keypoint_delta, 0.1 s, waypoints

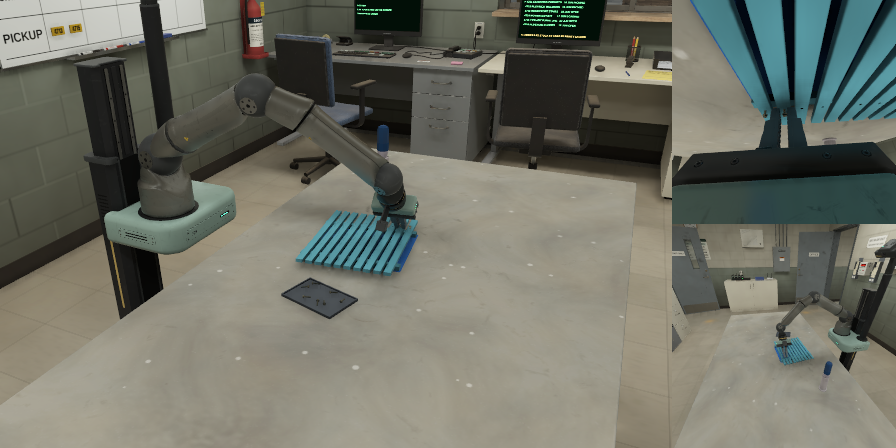R 163 685 1468, 22 79 57, -94 2 34, 8. Base. Camera 725, -1 42 91, 100 2 0

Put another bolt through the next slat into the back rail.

R486472497516508476511508488 B500500500
